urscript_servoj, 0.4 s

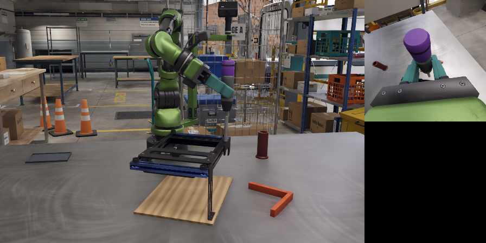R joints 36 18 -21 93 37 94 44, 405 -244 302, 72 42 -55, 52 -86 2, 35. Camera 859 -1052 431, -58 78 -22, 80 60 0
servoj([0.6345, 0.3153, -0.3737, 1.6286, 0.6459, 1.6455, 0.7638])
rq_move(160)

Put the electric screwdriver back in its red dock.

servoj([0.5517, 0.2226, -0.2891, 1.7699, 0.5692, 1.6905, 0.6589])
rq_move(184)
